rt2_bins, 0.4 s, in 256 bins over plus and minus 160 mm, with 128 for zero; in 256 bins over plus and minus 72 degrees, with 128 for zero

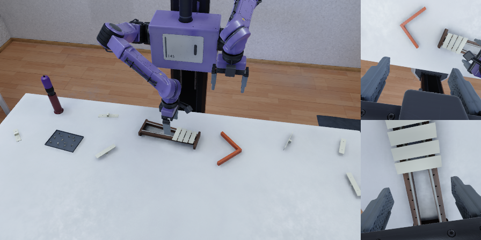R 483 4 83, 0 0 -100, 99 -14 0, 90. L 522 231 360, 0 0 -100, 0 -100 0, 94. Base. Camera 1364 209 1040, -69 -13 -72, -17 99 -1

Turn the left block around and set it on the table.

0 128 128 120 128 128 128 11 128 128 128 128 128 128 0 128 128 128
